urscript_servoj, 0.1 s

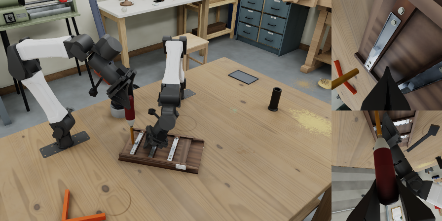R joints 42 -20 102 53 91 0, 290 -98 242, 54 46 -70, -66 75 -1, 35. L joints 42 28 97 33 60 22, 303 -56 32, -10 -58 -81, 41 71 -57, 0. Camera 1027 -464 782, -67 47 -58, 59 81 -2
servoj([0.7286, -0.3534, 1.7878, 0.9170, 1.5844, 0.0010]) # right
rq_move(137) # right
servoj([0.7401, 0.4882, 1.6999, 0.5760, 1.0497, 0.3830]) # left
rq_move(255) # left

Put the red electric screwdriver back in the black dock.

rq_move(153) # right
